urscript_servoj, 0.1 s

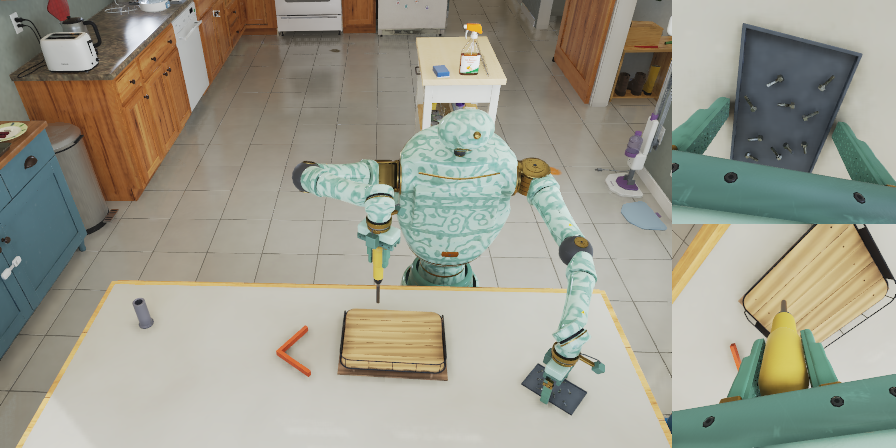R joints 136 51 -102 106 154 -121 125, 480 -252 293, 0 0 -100, 50 86 0, 34. L joints 90 19 -84 40 111 -97 -80, 677 243 14, 0 0 -100, 76 -64 0, 106. Torso joints 222. Base. Camera 1642 -248 1305, -79 -8 -60, -7 100 -4
servoj([2.3778, 0.8872, -1.7863, 1.8425, 2.6939, -2.1040, 2.1901]) # right
rq_move(175) # right
servoj([1.5745, 0.3348, -1.4747, 0.6974, 1.9291, -1.6960, -1.3919]) # left
rq_move(9) # left
set_torso([0.222])
set_base([0.000, 0.000, 0.0000])

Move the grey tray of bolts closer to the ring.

servoj([2.3797, 0.8882, -1.7856, 1.8421, 2.6969, -2.1049, 2.1901]) # right
rq_move(254) # right
servoj([1.5747, 0.3370, -1.4752, 0.7032, 1.9306, -1.6987, -1.3873]) # left
rq_move(123) # left
